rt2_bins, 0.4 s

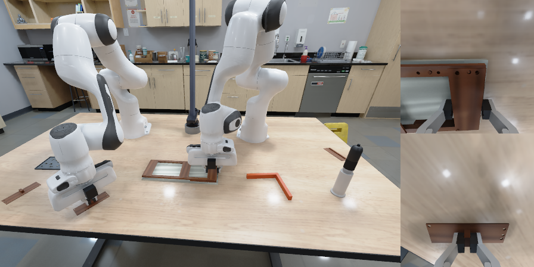R 600 -295 16, 0 0 -100, -81 59 0, 7. L 409 134 24, -1 4 -100, 1 100 4, 38. Camera 1050 144 532, -88 -8 -46, -9 100 -1

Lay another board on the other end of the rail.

0 126 130 148 128 128 130 255 128 128 129 128 128 128 100
